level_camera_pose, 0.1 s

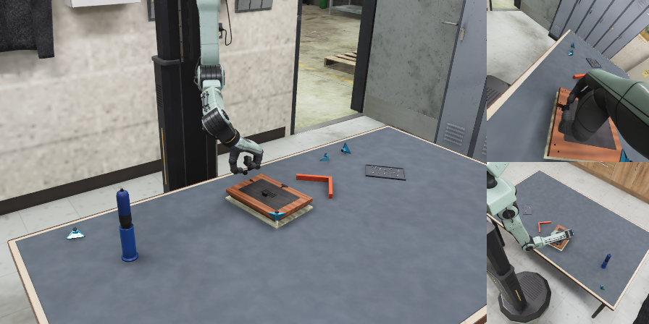R 16 758 1453, 0 100 5, 87 -2 48, 9, tips 22 36 128, 24 75 131, 8 53 78, -13 51 69. Base. Camera 836, 0 44 90, 100 -1 0
R504690613500600505587498548009t500500500i500500500m500500500r500500500 B500500500

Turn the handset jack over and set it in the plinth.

R507691616500600506580496560005t500502499i501496499
